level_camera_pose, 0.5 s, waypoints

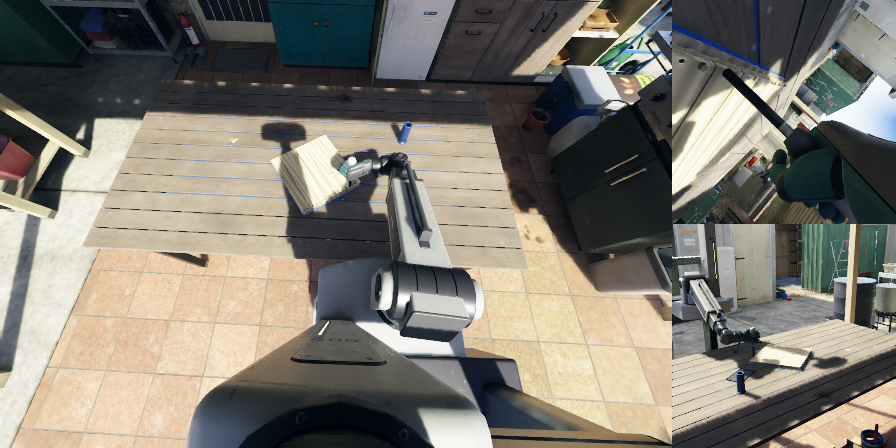R 11 745 555, -76 7 65, -62 19 -76, 0, tips 35 65 102, 18 32 74, 5 29 74, -8 26 68, -20 28 68. Base. Camera 884, 0 93 36, 100 0 0
R503686389424507565438519424000t500500500i500500500m500500500r500500500l500500500 B500500500

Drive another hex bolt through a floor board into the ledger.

R503687389424506565437520425000t498502499i501500500r500502487l502501482
